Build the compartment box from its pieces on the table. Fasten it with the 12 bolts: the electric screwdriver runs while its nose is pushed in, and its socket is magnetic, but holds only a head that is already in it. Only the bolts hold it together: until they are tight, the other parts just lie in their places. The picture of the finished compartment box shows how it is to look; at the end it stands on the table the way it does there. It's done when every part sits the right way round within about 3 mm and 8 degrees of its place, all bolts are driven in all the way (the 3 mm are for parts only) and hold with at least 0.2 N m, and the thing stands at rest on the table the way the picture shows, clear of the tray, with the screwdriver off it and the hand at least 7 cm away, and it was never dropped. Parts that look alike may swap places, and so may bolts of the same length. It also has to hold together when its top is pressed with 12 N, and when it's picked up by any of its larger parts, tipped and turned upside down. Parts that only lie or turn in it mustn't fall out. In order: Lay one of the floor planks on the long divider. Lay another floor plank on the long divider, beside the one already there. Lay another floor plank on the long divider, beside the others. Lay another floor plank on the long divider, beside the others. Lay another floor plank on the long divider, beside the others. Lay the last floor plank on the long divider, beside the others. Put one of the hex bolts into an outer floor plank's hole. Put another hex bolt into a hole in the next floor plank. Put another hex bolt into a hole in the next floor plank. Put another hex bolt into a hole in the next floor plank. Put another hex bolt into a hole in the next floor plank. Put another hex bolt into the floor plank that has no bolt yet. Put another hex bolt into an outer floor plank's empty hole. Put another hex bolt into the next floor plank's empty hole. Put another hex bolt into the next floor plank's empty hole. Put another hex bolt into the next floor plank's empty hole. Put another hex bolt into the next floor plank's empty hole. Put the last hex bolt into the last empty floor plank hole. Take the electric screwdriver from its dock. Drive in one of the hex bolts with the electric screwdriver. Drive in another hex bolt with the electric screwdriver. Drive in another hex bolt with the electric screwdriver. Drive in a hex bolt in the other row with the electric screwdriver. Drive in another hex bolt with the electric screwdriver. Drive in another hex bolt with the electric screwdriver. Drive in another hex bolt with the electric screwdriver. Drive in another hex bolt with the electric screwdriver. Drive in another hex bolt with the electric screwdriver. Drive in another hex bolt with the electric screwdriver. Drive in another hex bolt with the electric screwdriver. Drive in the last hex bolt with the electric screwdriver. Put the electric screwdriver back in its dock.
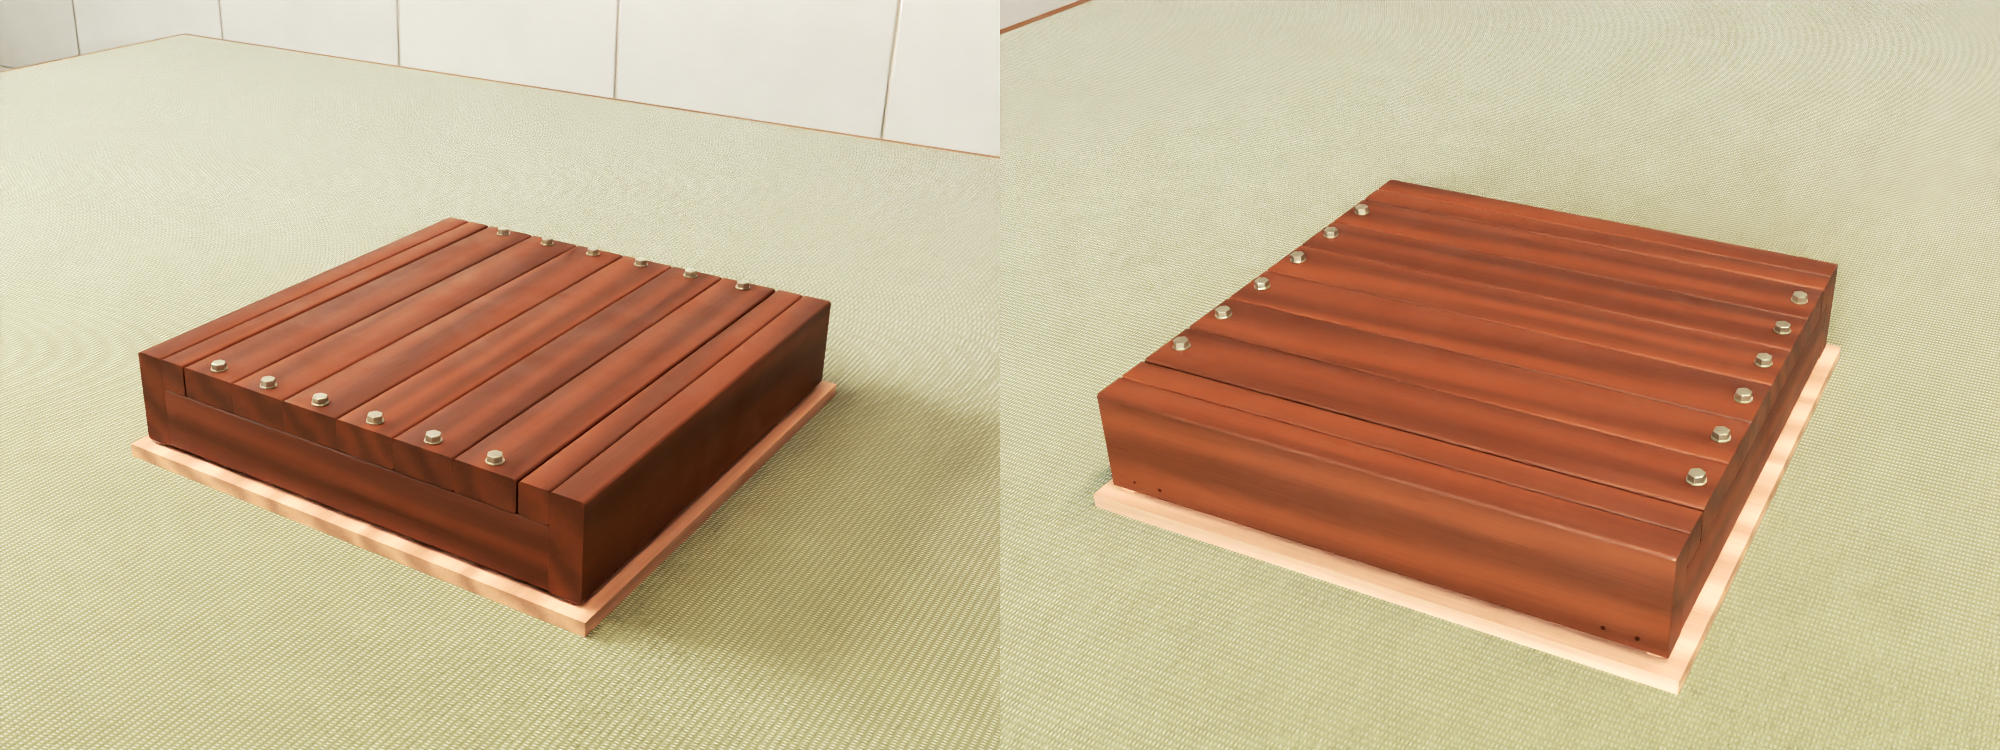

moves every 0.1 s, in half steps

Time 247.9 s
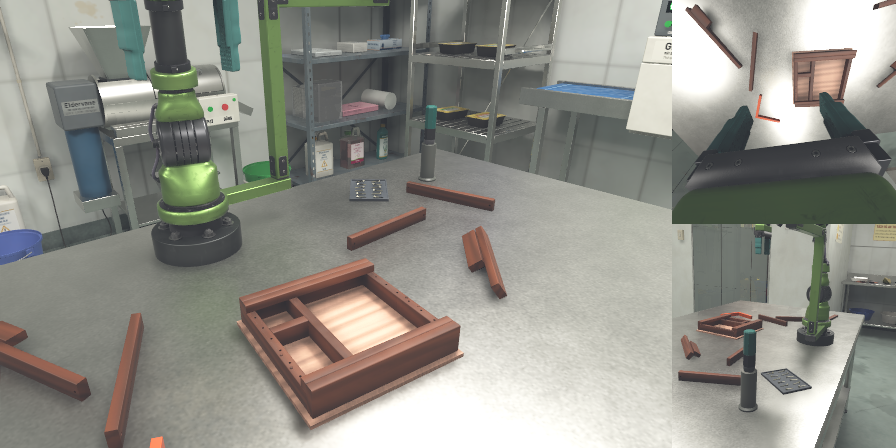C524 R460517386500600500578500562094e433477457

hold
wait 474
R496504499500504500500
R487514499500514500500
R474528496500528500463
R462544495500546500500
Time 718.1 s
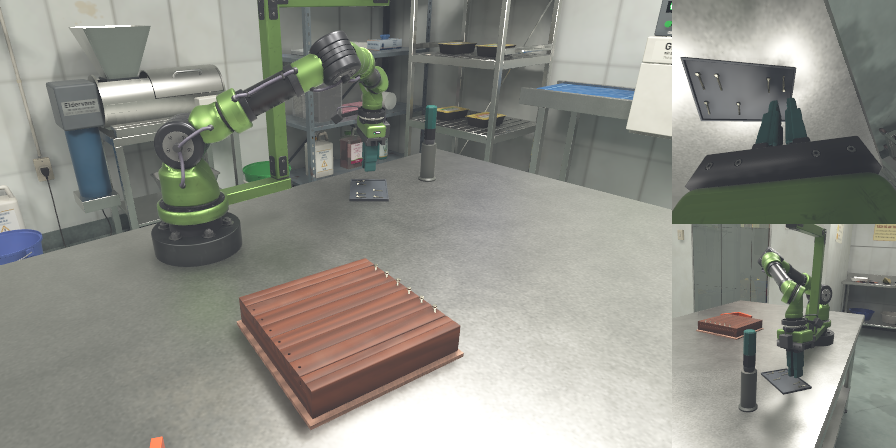C524 R520599554496599512471487595011e500522476

R496500484498424499500
R496502482495418497500
R496504482497416497500e504506499
R498504482497418497500
R498504482497418497500
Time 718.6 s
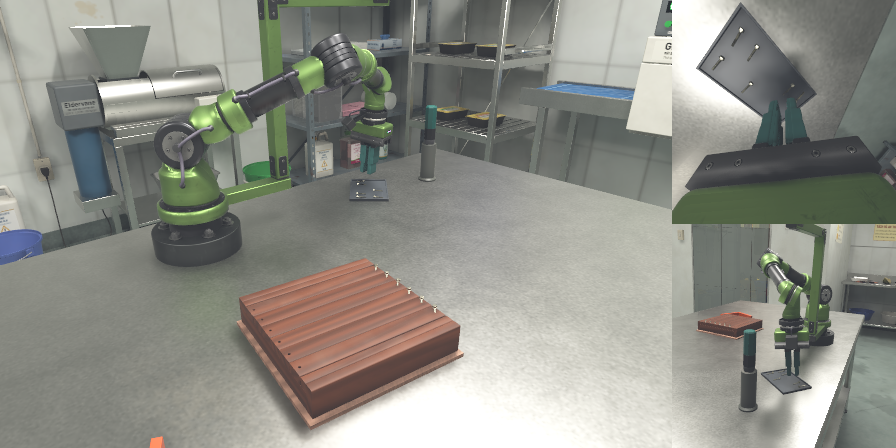C524 R519599550492600505415491551011e500523475

R498502482499416496500
R498502482499416496500e501502494
R500502482499418496500
R500504484499418496500
R500502484501418496500
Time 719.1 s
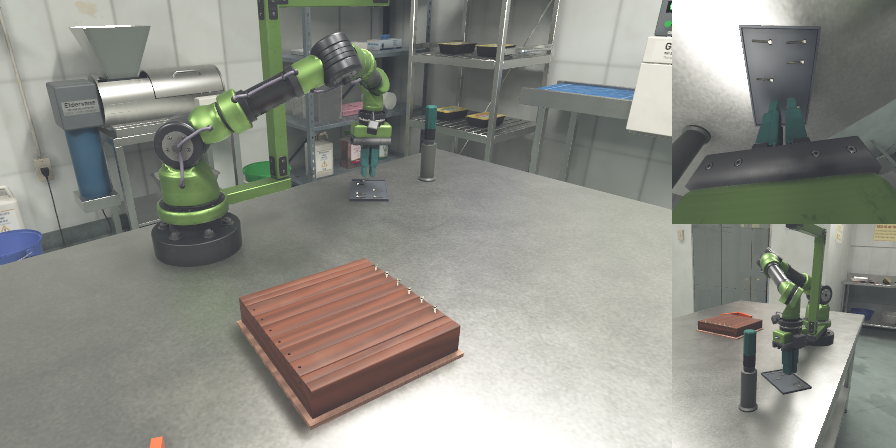C524 R519600545494600499403494478011e500522474

R500502484501418498500e501498487
R500502484501418498500
R499504486501416498500
R501504485503416497500e502498481
R499504486503422497500
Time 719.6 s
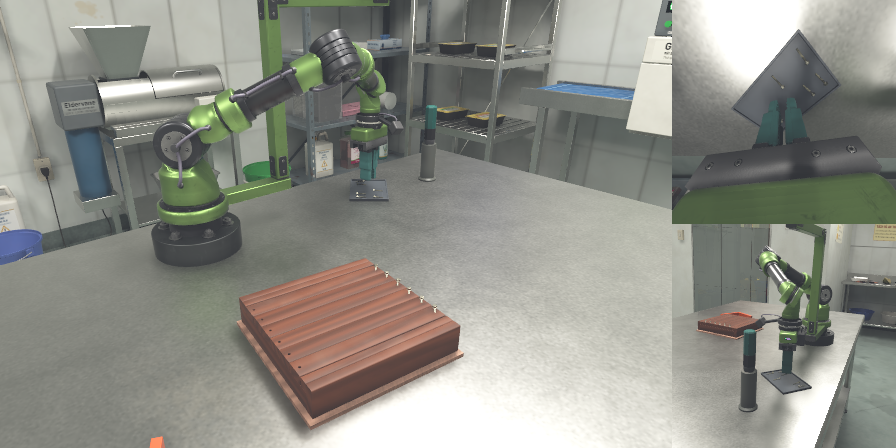C524 R519601541499600498445498417011e500521470

R499502486503430497500
R500500490502440500500
R500502492502458500500
R499502496502476500500e502506491
R500500498500490500500
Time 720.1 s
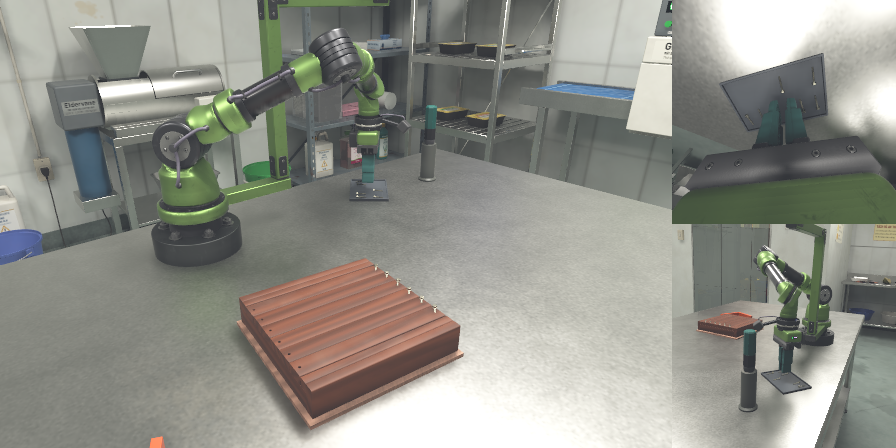C524 R519601538500600500488500401011e500521467

R500500500
R500500500500500500500
hold
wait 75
R502502500
R506504501
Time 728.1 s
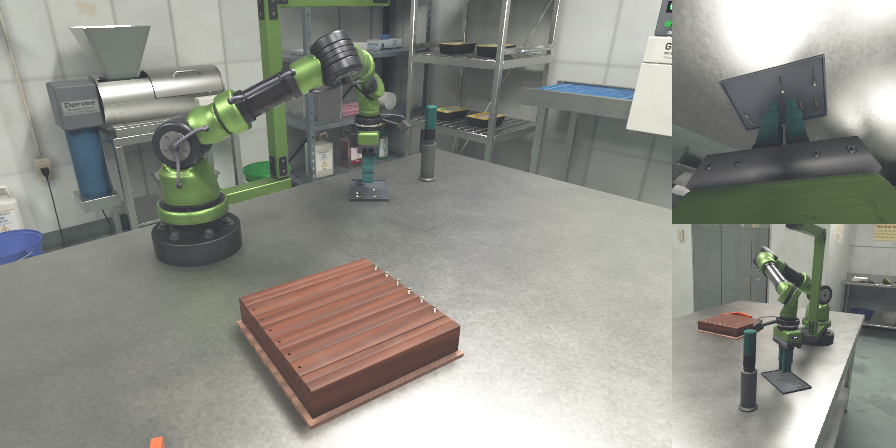C524 R519601538500600500490500401011e500521466

R514508499
R522512497500498500500
R526516496
R524518496
R518520498
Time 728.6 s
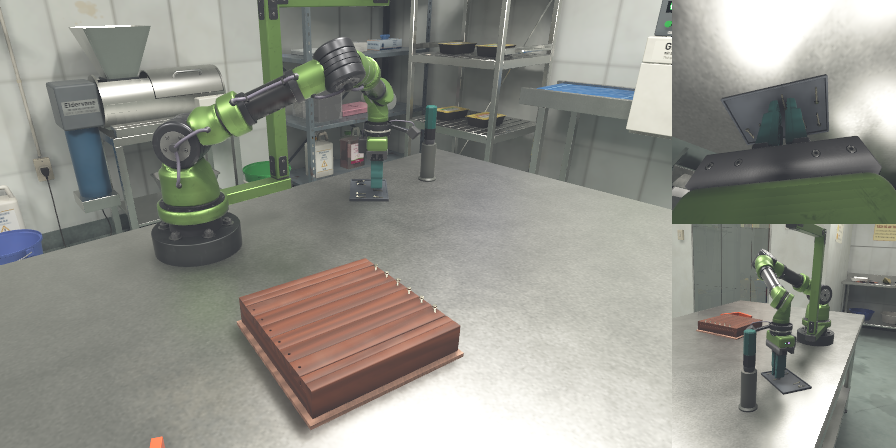C524 R525605538500600500491500400011e501524467

R510518498
R506512499
R502508500
R500504500500498500500
R500502500
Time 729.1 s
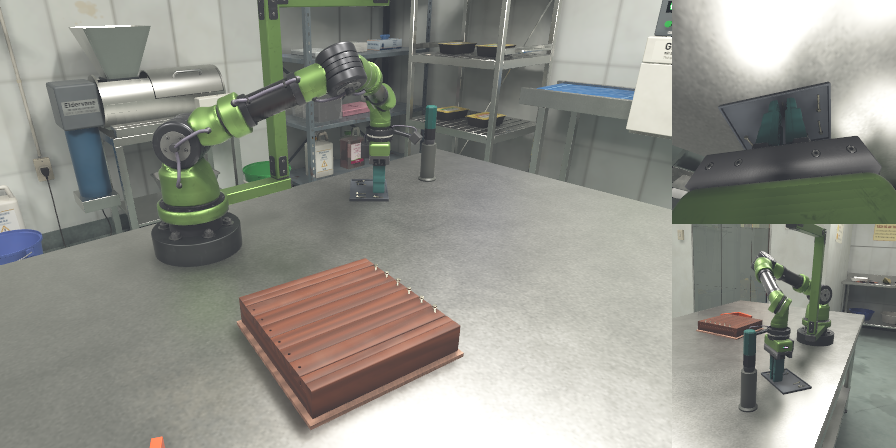C524 R526608537500600500491500400011e502525468

hold
hold
R500500500500500500489
hold
hold
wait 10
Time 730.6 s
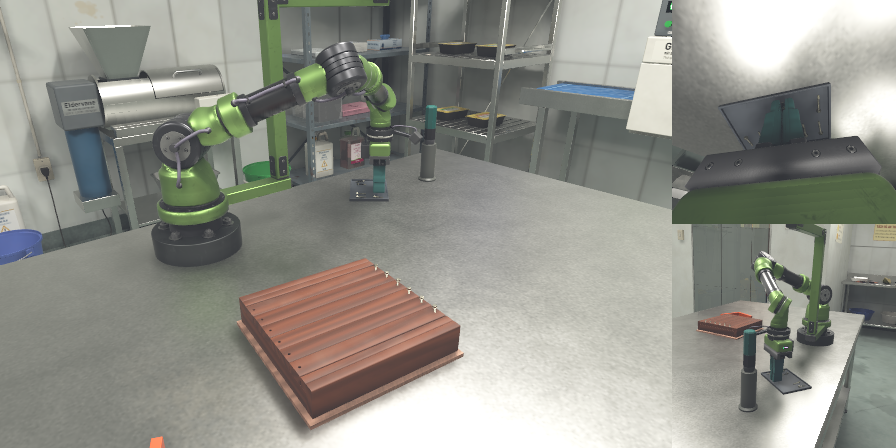C524 R526608537500600500491500400006e502526468

R500496500
R500488500
R500480492500504500500
R501476477500510500500
R500474457500520500500e492482459
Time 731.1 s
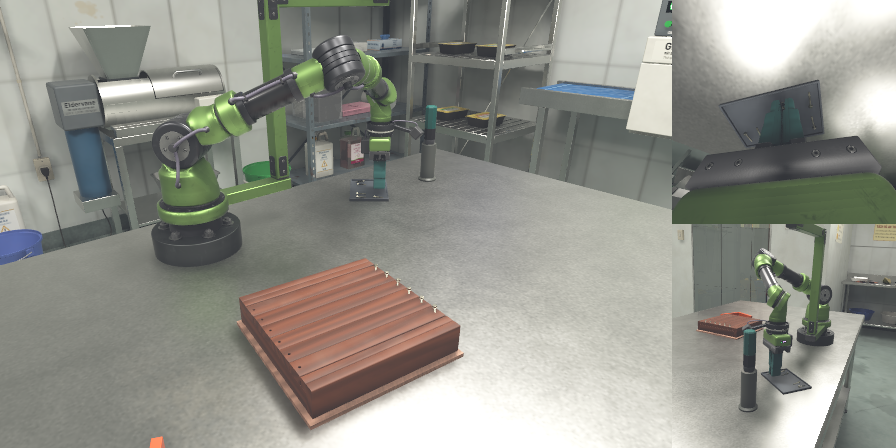C524 R526604534500600500486500401006e501523466

R502476438500528500500
R501480418500534500500
R501484405500538500500
R497486400498542500500
R493486401499544502500e463476422
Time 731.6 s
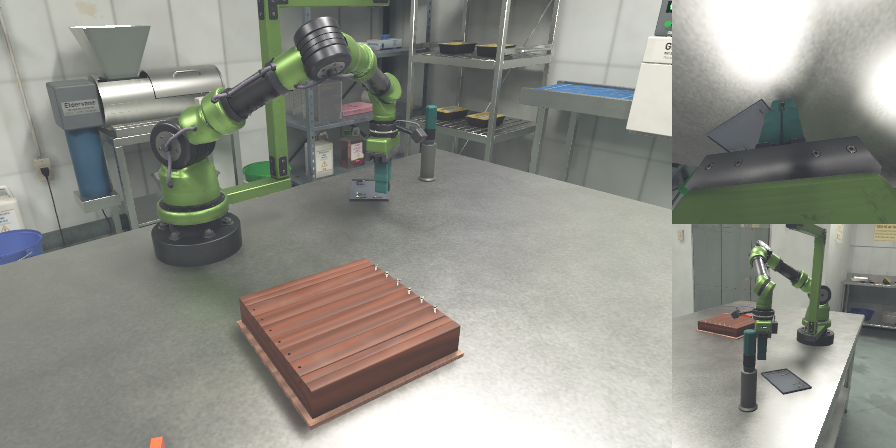C524 R526599511501600500454500411006e495516447

R489488402500542502500
R487490400500542500500
R485490401498542500500
R483490401498544500500e442480436
R479490400499544502500
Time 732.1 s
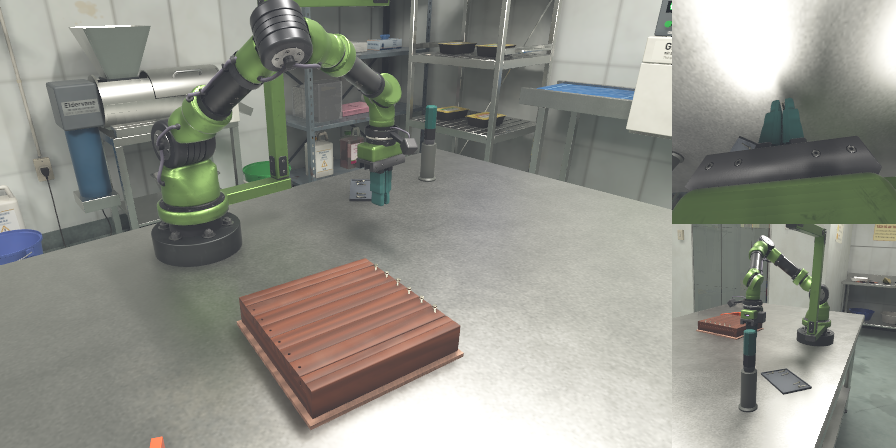C524 R522596484501600500423500437006e481509428

R477492401500542502500
R473492404500542500500
R469492404498544500500e426484454
R468492405498544500500
R464494406500544500500
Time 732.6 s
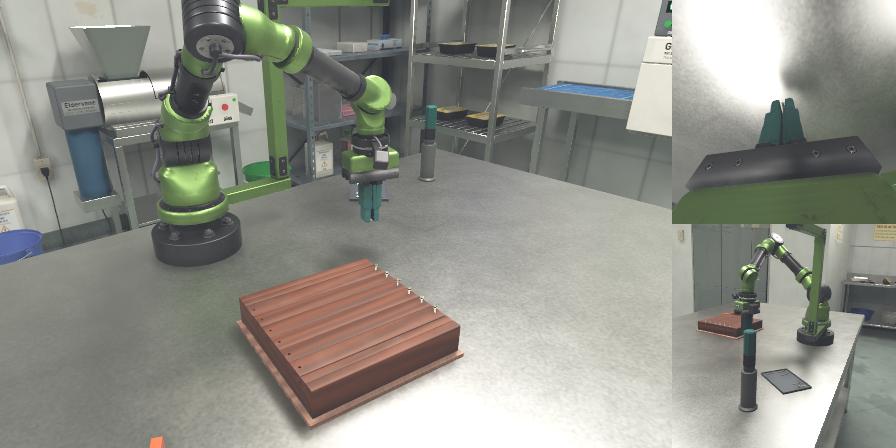C524 R514594459501600500404501472006e462505414

R460494409500544500500
R458492409500544502500
R455494412499546502500e418490484
R451494413499546502500
R449494413498546500500
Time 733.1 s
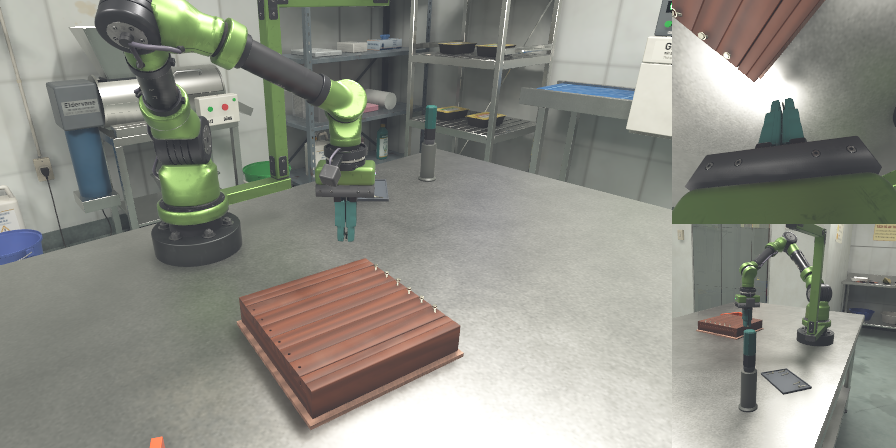C524 R502592435500600500401500514006e439501409

R445494412500546500500
R443496415500548500500
R442496417500550500500e429496511
R449498432499542502500
R459498448499532502500
